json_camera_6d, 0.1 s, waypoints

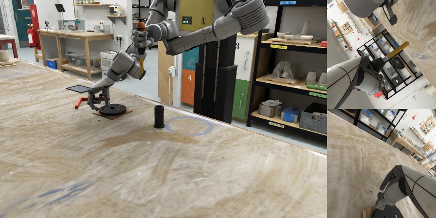R -276 2 1157, -2 94 35, -97 6 -23, 0, tips 18 38 122, 19 63 124, 7 47 80, -11 43 71. L -73 -222 911, 5 41 -91, 100 -5 3, 0, tips 22 -64 115, 22 -41 73, 6 -40 72, -10 -37 66. Base. Camera 457, 1 -94 -35
{"right": {"position": [-0.276, 0.002, 1.157], "rotation": [0.234, 0.347, -0.908, -0.972, 0.065, -0.226], "gripper": 0.000, "thumb": [0.018, 0.038, 0.122], "index": [0.019, 0.063, 0.124], "middle": [0.007, 0.047, 0.080], "ring": [-0.011, 0.043, 0.071]}, "left": {"position": [-0.073, -0.222, 0.911], "rotation": [0.037, 0.911, 0.410, 0.998, -0.054, 0.030], "gripper": 0.000, "thumb": [0.022, -0.064, 0.115], "index": [0.022, -0.041, 0.073], "middle": [0.006, -0.040, 0.072], "ring": [-0.010, -0.037, 0.066]}, "base": [0.000, 0.000, 0.000]}

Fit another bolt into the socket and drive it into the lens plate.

{"right": {"position": [-0.277, 0.008, 1.159], "rotation": [0.234, 0.344, -0.909, -0.972, 0.064, -0.226], "gripper": 0.000, "thumb": [0.018, 0.038, 0.122], "index": [0.019, 0.063, 0.124], "middle": [0.007, 0.047, 0.080], "ring": [-0.011, 0.043, 0.070]}, "left": {"position": [-0.068, -0.223, 0.908], "rotation": [0.036, 0.910, 0.412, 0.997, -0.059, 0.043], "gripper": 0.000, "thumb": [0.024, -0.071, 0.111], "index": [0.022, -0.049, 0.060], "middle": [0.006, -0.050, 0.064], "ring": [-0.011, -0.046, 0.059]}, "base": [0.000, -0.001, 0.000]}
